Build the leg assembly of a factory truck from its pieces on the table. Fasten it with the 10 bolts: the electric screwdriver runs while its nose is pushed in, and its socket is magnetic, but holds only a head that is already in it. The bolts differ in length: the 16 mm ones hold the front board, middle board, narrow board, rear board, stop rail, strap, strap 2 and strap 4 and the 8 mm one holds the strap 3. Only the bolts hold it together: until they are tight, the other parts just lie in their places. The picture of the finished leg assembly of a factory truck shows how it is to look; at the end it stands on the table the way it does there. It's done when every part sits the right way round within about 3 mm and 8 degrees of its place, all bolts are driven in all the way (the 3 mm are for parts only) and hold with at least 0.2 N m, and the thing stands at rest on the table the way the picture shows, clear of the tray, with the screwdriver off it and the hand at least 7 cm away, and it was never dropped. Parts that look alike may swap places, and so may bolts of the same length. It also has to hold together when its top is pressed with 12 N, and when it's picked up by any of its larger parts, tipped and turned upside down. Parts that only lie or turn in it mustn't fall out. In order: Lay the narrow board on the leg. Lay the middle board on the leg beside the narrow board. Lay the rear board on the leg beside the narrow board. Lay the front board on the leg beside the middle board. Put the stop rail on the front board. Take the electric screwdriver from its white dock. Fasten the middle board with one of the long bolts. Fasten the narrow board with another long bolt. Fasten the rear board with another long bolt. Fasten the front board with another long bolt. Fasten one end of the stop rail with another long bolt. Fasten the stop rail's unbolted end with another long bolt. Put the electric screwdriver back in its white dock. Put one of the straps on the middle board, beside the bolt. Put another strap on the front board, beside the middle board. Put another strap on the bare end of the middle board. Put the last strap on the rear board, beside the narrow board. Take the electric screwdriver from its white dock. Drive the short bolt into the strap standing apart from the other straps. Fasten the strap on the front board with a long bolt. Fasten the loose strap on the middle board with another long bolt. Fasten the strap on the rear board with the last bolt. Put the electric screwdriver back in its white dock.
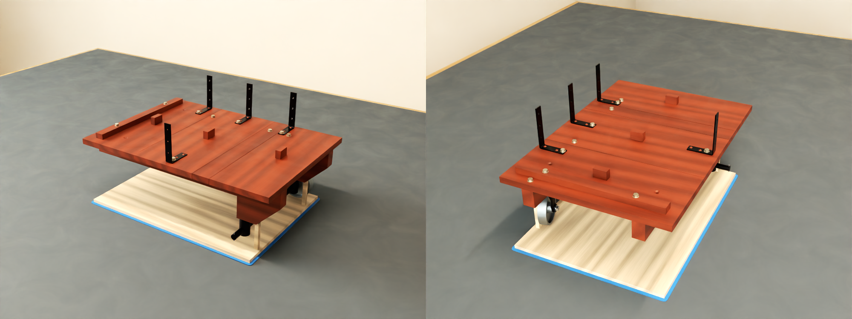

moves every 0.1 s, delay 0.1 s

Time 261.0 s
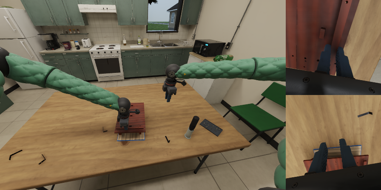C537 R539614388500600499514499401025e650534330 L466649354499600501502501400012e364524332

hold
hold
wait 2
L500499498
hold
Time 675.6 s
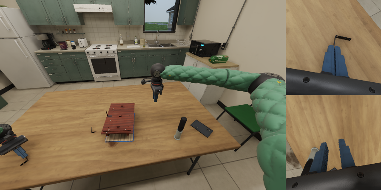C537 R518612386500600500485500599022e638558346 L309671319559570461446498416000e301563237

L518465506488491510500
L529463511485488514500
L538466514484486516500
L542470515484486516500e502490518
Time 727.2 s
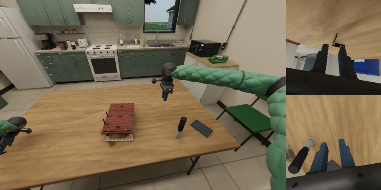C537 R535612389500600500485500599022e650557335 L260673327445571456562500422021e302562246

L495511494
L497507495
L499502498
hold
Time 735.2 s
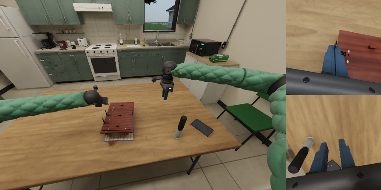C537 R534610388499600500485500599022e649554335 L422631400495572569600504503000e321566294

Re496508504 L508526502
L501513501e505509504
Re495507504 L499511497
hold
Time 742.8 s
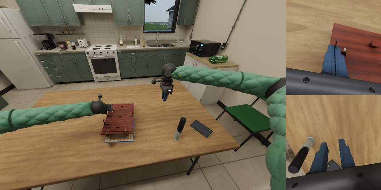C537 R534613388499600500485500599022e649559335 L424645402498570571600500503000e323575295

hold
hold
hold
hold
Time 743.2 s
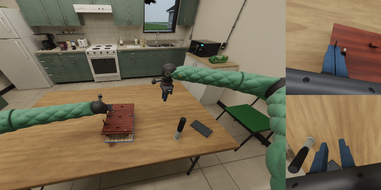C537 R534613388499600500485500599022e649559335 L424645402498570571600500503000e323575295

hold
hold
hold
hold
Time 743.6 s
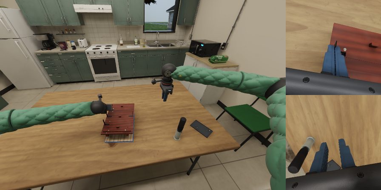C537 R534613388499600500485500599022e649559335 L424646401498570571600500503000e323575295

hold
hold
hold
hold
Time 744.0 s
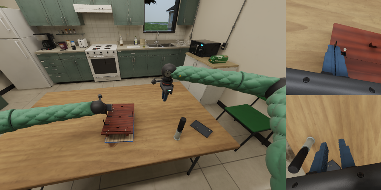C537 R534613388499600500485500599022e649559335 L424646401498570571600500503000e323575295

hold
hold
hold
hold
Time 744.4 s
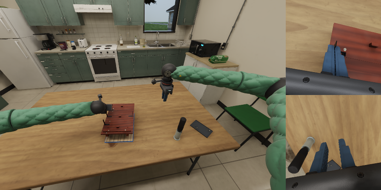C537 R534613388499600500485500599022e649559335 L424646401498570571600500503000e323575295

hold
hold
hold
hold
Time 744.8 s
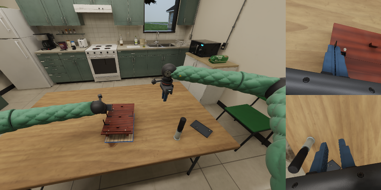C537 R534613388499600500485500599022e649559335 L424646401498570571600500503000e323575295

hold
hold
hold
hold
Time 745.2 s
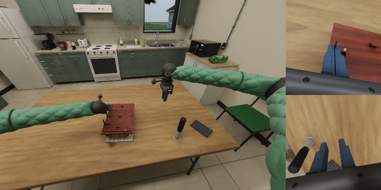C537 R534613388499600500485500599022e649559335 L424646401498570571600500503000e323575295

hold
hold
hold
hold
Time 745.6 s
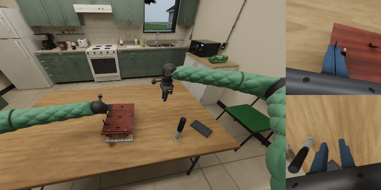C537 R534613388499600500485500599022e649559335 L424646401498570571600500503000e323575295

hold
hold
hold
hold
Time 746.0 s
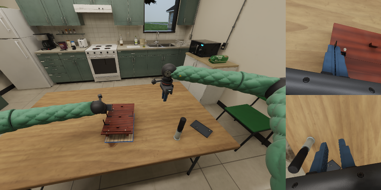C537 R534613388499600500485500599022e649559335 L424646401498570571600500503000e323575295

hold
hold
hold
hold
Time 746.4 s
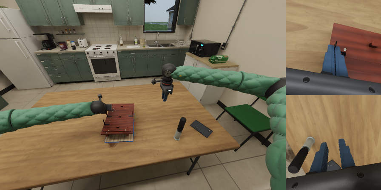C537 R534613388499600500485500599022e649559335 L424646401498570571600500503000e323575295

hold
hold
hold
hold
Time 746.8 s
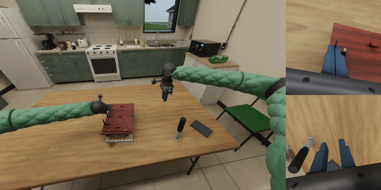C537 R534613388499600500485500599022e649559335 L424646401498570571600500503000e323575295

hold
hold
hold
hold
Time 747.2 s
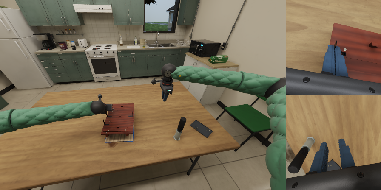C537 R534613388499600500485500599022e649559335 L424646401498570571600500503000e323575295

hold
hold
hold
hold
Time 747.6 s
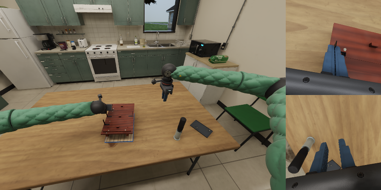C537 R534613388499600500485500599022e649559335 L424646401498570571600500503000e323575295

hold
hold
hold
hold
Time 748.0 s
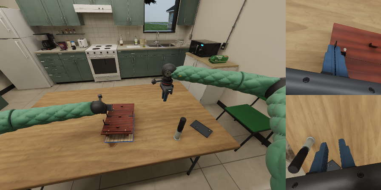C537 R534613388499600500485500599022e649559335 L424646401498570571600500503000e323575295

hold
hold
hold
hold
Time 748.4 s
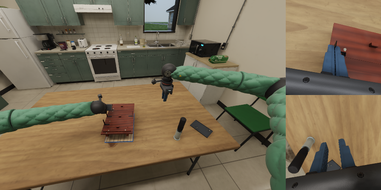C537 R534613388499600500485500599022e649559335 L424646401498570571600500503000e323575295

hold
hold
hold
hold
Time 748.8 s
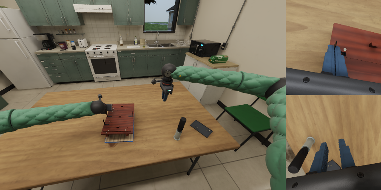C537 R534613388499600500485500599022e649559335 L424646401498570571600500503000e323575295

hold
hold
hold
hold
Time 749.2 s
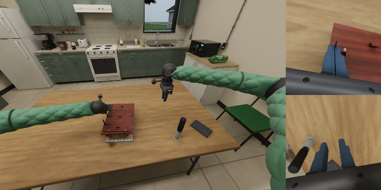C537 R534613388499600500485500599022e649559335 L424646401498570571600500503000e323575295

hold
hold
hold
hold
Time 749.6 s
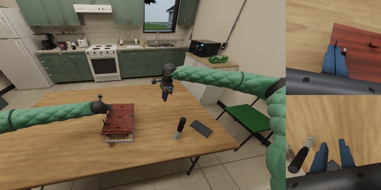C537 R534613388499600500485500599022e649559335 L424646401498570571600500503000e323575295

hold
hold
hold
hold
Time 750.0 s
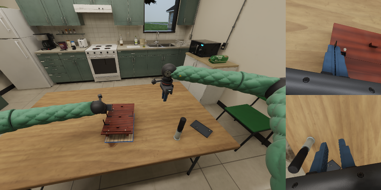C537 R534613388499600500485500599022e649559335 L424646401498570571600500503000e323575295

hold
hold
hold
hold
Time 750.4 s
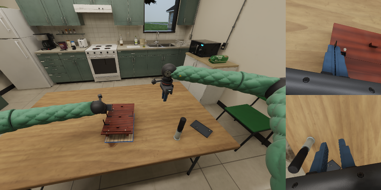C537 R534613388499600500485500599022e649559335 L424646401498570571600500503000e323575295

hold
hold
hold
hold
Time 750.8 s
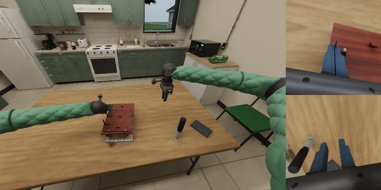C537 R534613388499600500485500599022e649559335 L424646401498570571600500503000e323575295

hold
hold
hold
hold
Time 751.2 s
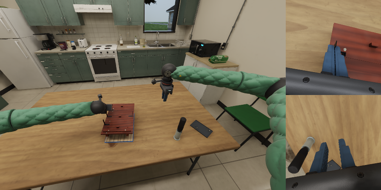C537 R534613388499600500485500599022e649559335 L424646401498570571600500503000e323575295

hold
hold
hold
hold
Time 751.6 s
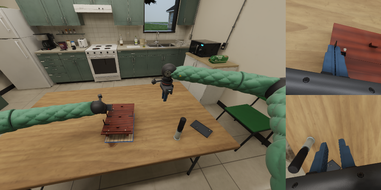C537 R534613388499600500485500599022e649559335 L424646401498570571600500503000e323575295

hold
hold
hold
hold
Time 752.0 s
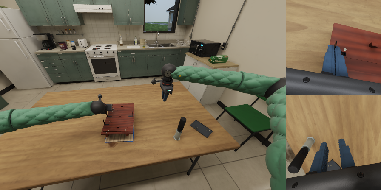C537 R534613388499600500485500599022e649559335 L424646401498570571600500503000e323575295

hold
hold
hold
hold
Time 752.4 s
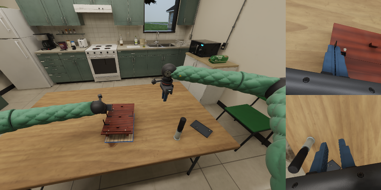C537 R534613388499600500485500599022e649559335 L424646401498570571600500503000e323575295

hold
hold
hold
hold
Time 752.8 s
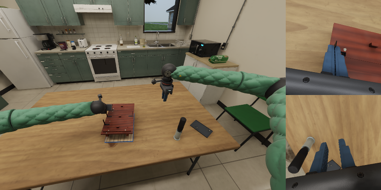C537 R534613388499600500485500599022e649559335 L424646401498570571600500503000e323575295

hold
hold
hold
hold
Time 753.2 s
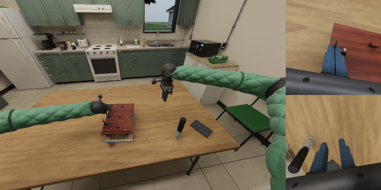C537 R534613388499600500485500599022e649559335 L424646401498570571600500503000e323575295

hold
hold
hold
hold
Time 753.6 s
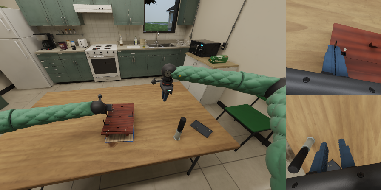C537 R534613388499600500485500599022e649559335 L424646402498570571600500503000e323575295

hold
hold
hold
hold
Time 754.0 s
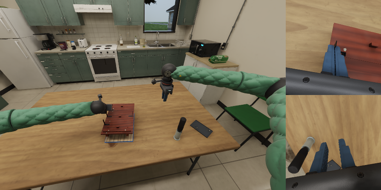C537 R534613388499600500485500599022e649559335 L424646402498570571600500503000e323575295

hold
hold
hold
hold
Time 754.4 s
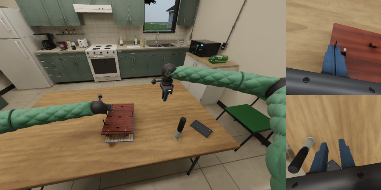C537 R534613388499600500485500599022e649559335 L424646402498570571600500503000e323575295

hold
hold
hold
hold
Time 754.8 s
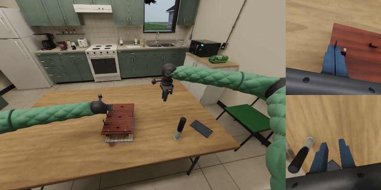C537 R534613388499600500485500599022e649559335 L424646402498570571600500503000e323575295

hold
hold
hold
hold
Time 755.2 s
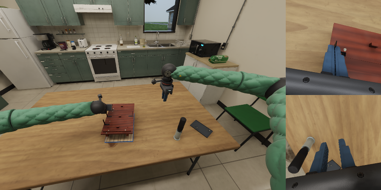C537 R534613388499600500485500599022e649559335 L424646402498570571600500503000e323575295

R502497500 L499499499500499500514
R507495503
R514493508 L499497498
R522490514 L500491496
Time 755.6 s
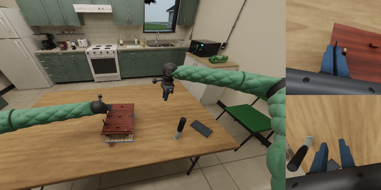C537 R537612390499600500485500599022e650558333 L424646401497570571600500504014e323575294

R531487519500500500503 L501484493
R537484521 L501480491499500500500e499490501
R540484524500500500506 L506476488498499499507
R541484526 L515471485496497497500
